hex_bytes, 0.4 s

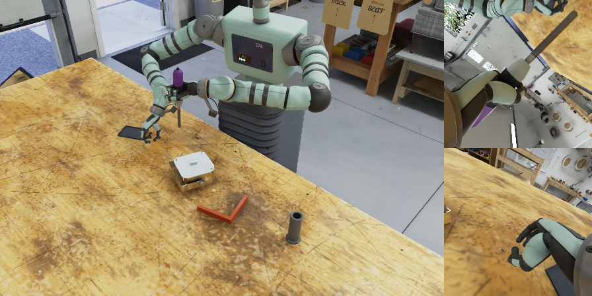R -285 985 1311, 16 93 -33, -86 -4 -50, 4, tips 14 27 90, 15 52 92, 6 36 62. L -188 661 1135, -87 6 -48, 48 1 -88, 0, tips 30 -55 86, 17 -30 60, 5 -29 59. Base. Camera 1026, 0 61 79, 100 0 0

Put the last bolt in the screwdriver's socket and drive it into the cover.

7C97F889E8097EE7F1F14800800800800800800800800800800800800800800800FFF800800800800800800800800800800800800
